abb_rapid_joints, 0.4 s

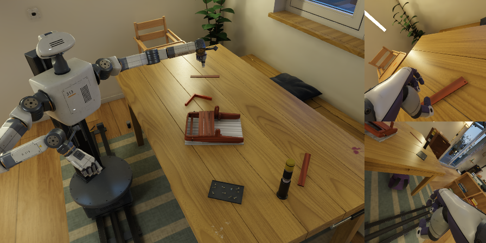R joints 58 70 -52 130 63 -74 41, 475 -250 120, 0 0 -100, 97 26 1, 22, tips 17 21 106, 17 73 107, 7 44 74, -10 41 66, -22 39 59. L joints 51 76 -30 41 31 -89 77, 344 872 96, 0 0 -100, 49 -87 0, 21, tips 16 -22 106, 17 -72 107, 6 -44 72, -10 -40 64, -21 -39 58. Torso joints 562. Base. Camera 1330 -620 1037, -50 60 -63, 80 59 -7
T_ROB_R: MoveAbsJ [58.0,70.4,-51.5,130.1,63.0,-74.2,41.4], vmax, fine, tool0;
T_ROB_R: g_MoveTo 22.2;
T_ROB_R: Set_thumb [16.9,21.0,106.5];
T_ROB_R: Set_index [17.0,72.8,107.4];
T_ROB_R: Set_middle [6.6,43.7,74.1];
T_ROB_R: Set_ring [-9.9,40.6,65.9];
T_ROB_R: Set_little [-21.6,39.4,59.2];
T_ROB_L: MoveAbsJ [51.0,75.7,-29.8,41.4,31.1,-89.2,76.7], vmax, fine, tool0;
T_ROB_L: g_MoveTo 21.0;
T_ROB_L: Set_thumb [16.4,-21.9,105.9];
T_ROB_L: Set_index [16.7,-72.0,106.9];
T_ROB_L: Set_middle [6.3,-43.7,72.1];
T_ROB_L: Set_ring [-9.8,-40.2,64.0];
T_ROB_L: Set_little [-20.9,-39.1,58.1];
Set_torso [562.3];
Set_base [0.0,0.0,0.0];

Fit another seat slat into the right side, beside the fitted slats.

T_ROB_R: g_MoveTo 22.0;
T_ROB_R: Set_index [17.0,72.9,107.3];
T_ROB_R: Set_middle [6.6,43.5,73.7];
T_ROB_R: Set_ring [-9.9,40.6,65.6];
T_ROB_R: Set_little [-21.4,39.6,58.3];
T_ROB_L: MoveAbsJ [50.9,75.7,-29.8,41.4,31.1,-89.2,76.8], vmax, fine, tool0;
T_ROB_L: g_MoveTo 24.3;
T_ROB_L: Set_thumb [16.1,-19.6,106.0];
T_ROB_L: Set_index [16.6,-74.2,107.1];
T_ROB_L: Set_middle [6.3,-43.7,74.2];
T_ROB_L: Set_ring [-9.8,-40.2,65.8];
T_ROB_L: Set_little [-20.9,-39.1,59.7];
Set_base [0.1,0.0,0.0];
